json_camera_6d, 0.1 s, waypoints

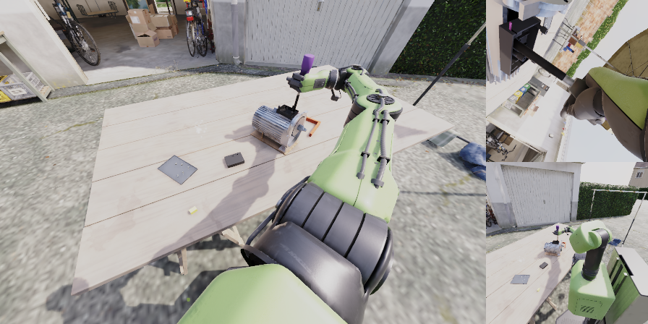R 191 -337 658, -65 -55 53, -76 53 -38, 0, tips 10 58 120, 19 46 119, 6 45 75, -9 36 66. Base. Head -48 50. Camera 560, 0 -64 -77
{"arm": {"position": [0.191, -0.337, 0.658], "rotation": [0.073, 0.643, 0.762, -0.760, 0.531, -0.375], "gripper": 0.000, "thumb": [0.010, 0.058, 0.120], "index": [0.019, 0.046, 0.119], "middle": [0.006, 0.045, 0.075], "ring": [-0.009, 0.036, 0.066]}, "base": [0.000, 0.000, 0.000], "head": [-0.838, 0.871]}

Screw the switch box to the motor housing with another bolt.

{"arm": {"position": [0.191, -0.337, 0.657], "rotation": [0.083, 0.645, 0.760, -0.755, 0.538, -0.374], "gripper": 0.000, "thumb": [0.020, 0.082, 0.105], "index": [0.021, 0.033, 0.112], "middle": [0.006, 0.044, 0.072], "ring": [-0.009, 0.038, 0.062]}, "base": [0.000, 0.000, -0.001], "head": [-0.822, 0.878]}
